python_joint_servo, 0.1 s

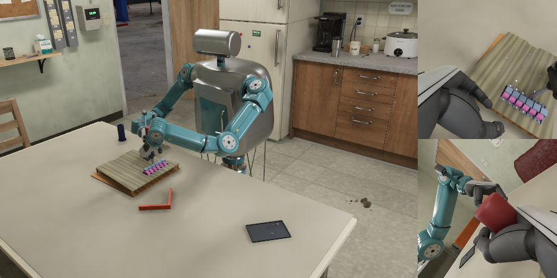R joints 24 38 -30 104 122 -51 13, 408 -59 191, -49 87 -1, 87 49 -6, 0, tips 34 65 102, 21 39 66, 6 39 65. L joints 65 13 -37 75 70 -99 34, 510 35 178, -66 -34 -68, -74 44 50, 14, tips 15 -26 124, 15 -68 125, 7 -44 74. Torso joints 268. Base. Camera 1224 1242 899, -58 -69 -43, -75 66 -3
right.servo_j([0.426, 0.659, -0.529, 1.811, 2.124, -0.888, 0.230])
right.gripper.move(0.000)
right.move_thumb(0.034, 0.065, 0.102)
right.move_index(0.021, 0.039, 0.066)
right.move_middle(0.006, 0.039, 0.065)
left.servo_j([1.128, 0.218, -0.639, 1.311, 1.219, -1.721, 0.599])
left.gripper.move(0.014)
left.move_thumb(0.015, -0.026, 0.124)
left.move_index(0.015, -0.068, 0.125)
left.move_middle(0.007, -0.044, 0.074)
torso.move(0.268)
base.move(0.000, 0.000, 0.000)

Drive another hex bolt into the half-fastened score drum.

right.servo_j([0.421, 0.652, -0.530, 1.795, 2.120, -0.894, 0.209])
right.move_thumb(0.035, 0.066, 0.102)
right.move_index(0.021, 0.048, 0.057)
right.move_middle(0.005, 0.047, 0.057)
left.move_thumb(0.015, -0.027, 0.124)
left.move_middle(0.006, -0.044, 0.074)
